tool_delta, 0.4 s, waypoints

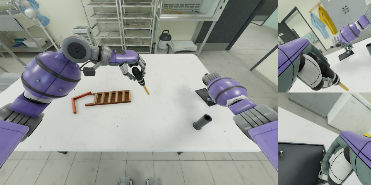R 508 537 364, 3 100 -1, 94 -3 -33, 0, tips 18 38 106, 19 51 108, 7 43 70, -10 41 62. L -2 254 310, 41 91 11, -84 42 -33, 22, tips 15 -25 125, 23 -62 125, 6 -61 126, -10 -43 56. Base. Head 0 50. Camera 1308, 0 77 64, 100 0 0

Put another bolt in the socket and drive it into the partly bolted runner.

R500498489501502497501t500500499i500498499m500500500r500500500 L499500499500500507485t502477493i499509497m500512495r500500500
